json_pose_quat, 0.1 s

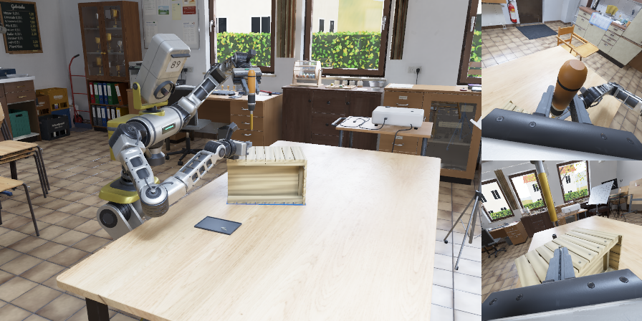R 431 41 254, 33 94 -11, 94 -33 -1, 2. L 444 52 462, 43 -74 -51, -87 -50 0, 30. Base. Camera 846 -1460 662, -27 92 -29, 96 28 0
{"right": {"position": [0.431, 0.041, 0.254], "rotation": [0.388, -0.609, -0.429, -0.543], "gripper": 0.002}, "left": {"position": [0.444, 0.052, 0.462], "rotation": [0.247, 0.754, -0.434, 0.428], "gripper": 0.030}, "base": [0.000, 0.000, 0.000]}

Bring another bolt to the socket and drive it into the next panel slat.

{"right": {"position": [0.434, 0.049, 0.253], "rotation": [0.387, -0.610, -0.428, -0.543], "gripper": 0.000}, "left": {"position": [0.444, 0.052, 0.463], "rotation": [0.247, 0.753, -0.434, 0.428], "gripper": 0.000}}
